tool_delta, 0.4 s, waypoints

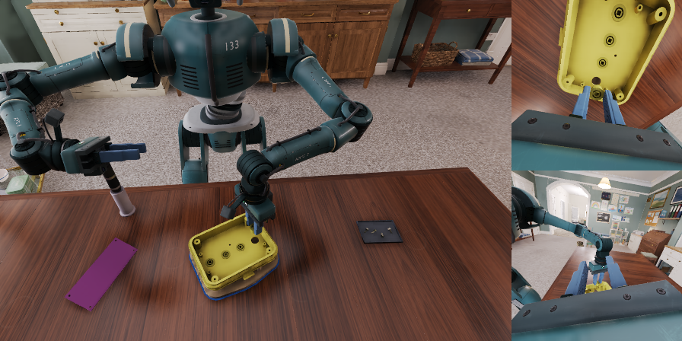R -253 362 448, 100 0 8, 7 -36 -93, 34. L -6 601 430, -1 100 0, -56 0 83, 25. Base. Camera 1462, 0 68 73, 100 0 0

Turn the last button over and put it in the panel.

R500500500 L500500526501499501494
